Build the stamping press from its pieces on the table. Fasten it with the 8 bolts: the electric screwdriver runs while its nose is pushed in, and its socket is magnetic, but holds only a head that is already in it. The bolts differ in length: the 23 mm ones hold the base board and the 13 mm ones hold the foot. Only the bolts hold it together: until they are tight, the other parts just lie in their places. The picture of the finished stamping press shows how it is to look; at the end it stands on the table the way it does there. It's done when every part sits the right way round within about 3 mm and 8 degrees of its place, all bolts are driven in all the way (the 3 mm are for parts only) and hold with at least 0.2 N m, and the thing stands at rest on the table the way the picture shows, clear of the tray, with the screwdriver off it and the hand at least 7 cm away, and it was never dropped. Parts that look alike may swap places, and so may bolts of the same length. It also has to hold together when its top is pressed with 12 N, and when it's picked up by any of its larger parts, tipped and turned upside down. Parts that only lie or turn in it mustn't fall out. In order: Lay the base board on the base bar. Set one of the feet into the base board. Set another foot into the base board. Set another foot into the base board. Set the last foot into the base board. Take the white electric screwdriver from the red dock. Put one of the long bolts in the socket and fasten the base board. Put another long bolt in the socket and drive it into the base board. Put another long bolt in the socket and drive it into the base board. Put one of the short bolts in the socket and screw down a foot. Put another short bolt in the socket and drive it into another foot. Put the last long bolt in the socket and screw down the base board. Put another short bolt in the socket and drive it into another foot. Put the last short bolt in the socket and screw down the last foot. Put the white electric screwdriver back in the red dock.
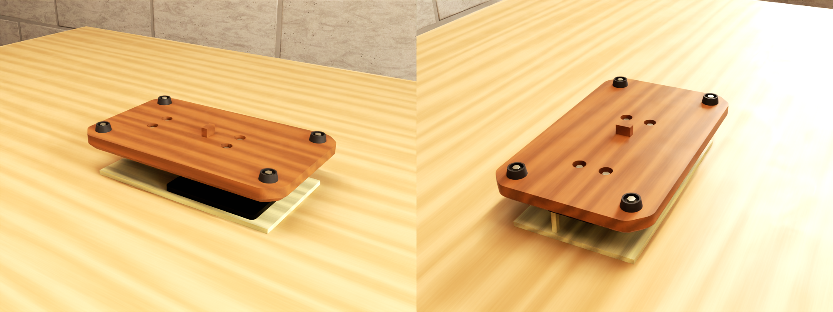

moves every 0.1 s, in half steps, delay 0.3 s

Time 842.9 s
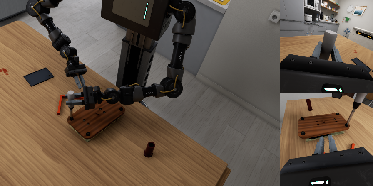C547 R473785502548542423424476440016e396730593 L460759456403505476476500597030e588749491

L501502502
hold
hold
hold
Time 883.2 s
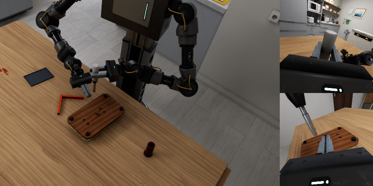C547 R485778482554521418416500445003e410744586 L485738485405505470470500595030e613754502

R522496517498506501500
R517496513500506500500
R511496507500506500500
R506496503
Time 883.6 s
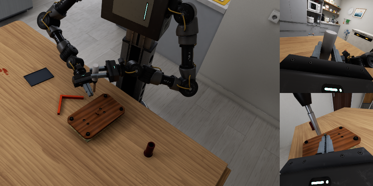C547 R488778485552521417415500447003e411745587 L485738485405505470470500595030e612754502

R502498503
R500496500
R498494501
R499494498
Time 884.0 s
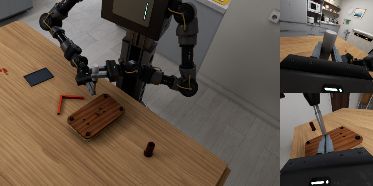C547 R491777486549521415413500450003e414748589 L485738485405505470470500595030e612754502

R499498498500502500500
R501498497500506500500
R503498501500512500500
R502498503499514498500
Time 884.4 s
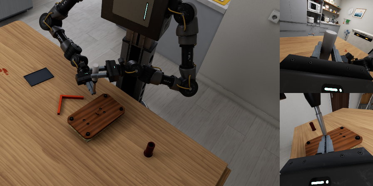C547 R491776487549521415413500450003e413747589 L485738485405505470470500595030e612754502

R502500503497516499500
R498500501498516501500
R497498499500514500500
R497498499500504500500
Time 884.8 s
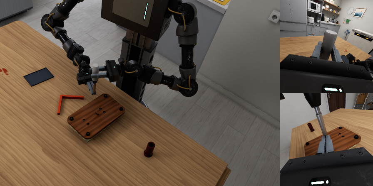C547 R491776487543521412410500456003e416750591 L485738485405505470470500595030e613754502

R502498499500494500500
R502500499500490500500
R500500500502490499500
R500500500500488500500
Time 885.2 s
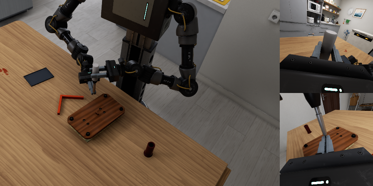C547 R491776487536521409407500463003e420753593 L485738485405505470470500595030e612754502

R500500500501488502500e476478482
R500500500500490500500
hold
hold
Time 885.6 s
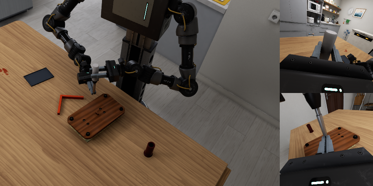C547 R491776486543521412410500456003e416750591 L485738485405505470470500595030e612754502

hold
hold
hold
hold
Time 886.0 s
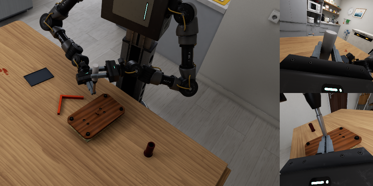C547 R491776486547520414412500452003e414748589 L485738485405505470470500595030e613754502

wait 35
R502502499501500502514
R502502499501500502513
hold
R500498500
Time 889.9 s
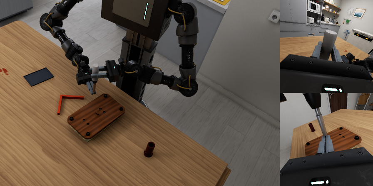C547 R491776486547520414412500452003e414748589 L485738485405505470470500595030e613754502

R498500504
R492506514
R486510527
R479506540501502497500
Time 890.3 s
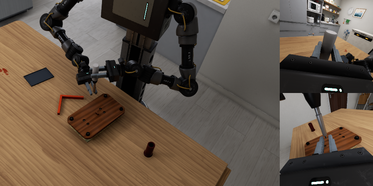C547 R491776486546521414412500452016e414748589 L485738485405505470470500595030e613754502

R478492543501506497500 L503500501
R482462533501510495500 L511506498500496500500
R488434516500512493500 L525514495500492500500
R493422504500510493500 L545526490500486500500
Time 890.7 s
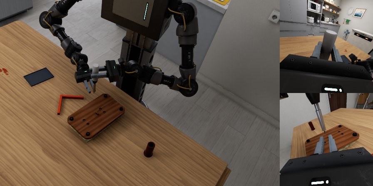C547 R487777492546521414412501453016e412747593 L485738485405505470470500595030e613754502

R495430499500508493500 L566534487500482500500
R495442496499504494500 L589540486500478500500
R496458498498502497500 L602538485501476502500
R496470498 L609538485500474500500
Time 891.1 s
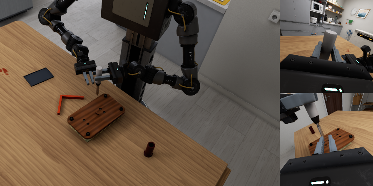C547 R485765495540520411409505460016e410745599 L491741484407505464464500593030e616755506

R499480498499500498500 L609536488498474501500e580482562
R499490498 L594532494498480501500
L576530495500484500500
L546526496500490500500
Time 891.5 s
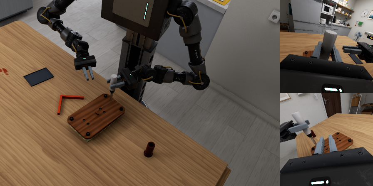C547 R484757494539519410408507461016e408744598 L511749481414505450450500586030e632755519

L524526498500494500500
L509522499
L503518501
hold
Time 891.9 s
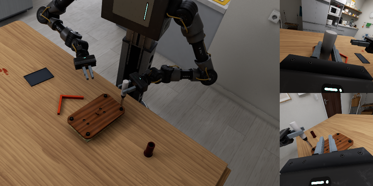C547 R484756494540518410408507461016e408743598 L524755480419505442442500581030e643751527

hold
hold
hold
hold
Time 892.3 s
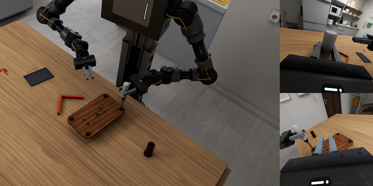C547 R484756494540518410408507461016e408743598 L525758480419505441441500581030e643751529

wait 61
L500500500
L500502500
L498504501
L498504501
L500504500
L500504500
hold
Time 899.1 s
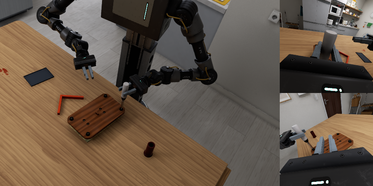C547 R484756494540518410408507461016e408743598 L525759480419505441441500581030e643751529

hold
hold
hold
hold
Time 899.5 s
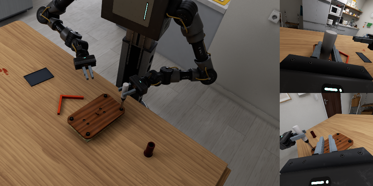C547 R484756494540518410408507461016e408743598 L525760480419505441441500581030e643751529

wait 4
L501500502
hold
hold
L500498500
hold
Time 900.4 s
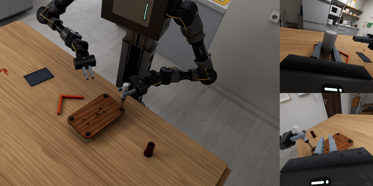C547 R484756494540518410408507461016e408743598 L525760480419505441441500581030e643751529

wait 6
L500502500
L499506498
L499508498
L500506500
hold
L501502502
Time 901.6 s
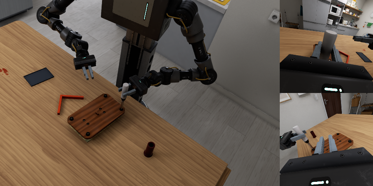C547 R484756494540518410408507461016e408743598 L525760480419505441441500581030e643751529

hold
hold
hold
hold
hold
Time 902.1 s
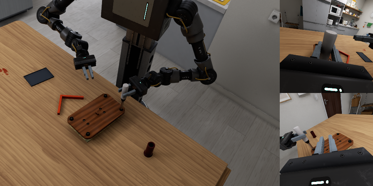C547 R484756494540518410408507461016e408743598 L525761480419505441441501581030e643751529

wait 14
L498500501
L498498501
hold
L502496499
L503498501
L501500502
L501502502
L500502500
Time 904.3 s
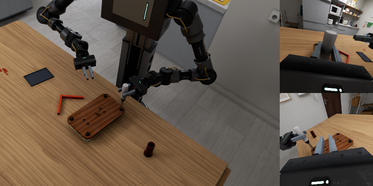C547 R484756494540518410408507461016e408743598 L525761480419505441441500581030e643751529

hold
hold
hold
hold
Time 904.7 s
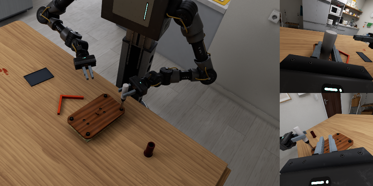C547 R484756494540518410408507461016e408743598 L525761480419505441441500581030e643751529

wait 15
L500504500
L500506500
L501508502
L501510502
L501512502
hold
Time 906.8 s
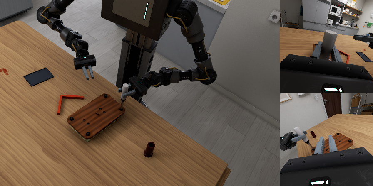C547 R484756494540518410408507461016e408743598 L525762480419505441441500581030e643751529

L500510500
hold
L502510499
hold
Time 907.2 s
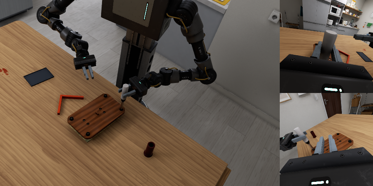C547 R484756494540518410408507461016e408743598 L525762480419504441441501581030e643751530

hold
L500510500
hold
L502512499502500499500
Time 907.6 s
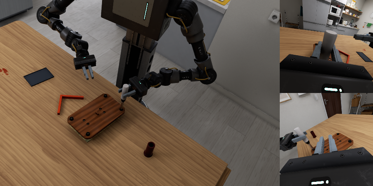C547 R484756494540518410408507461016e408743598 L525762480419504441441500581030e643751530

hold
L500512500
hold
hold
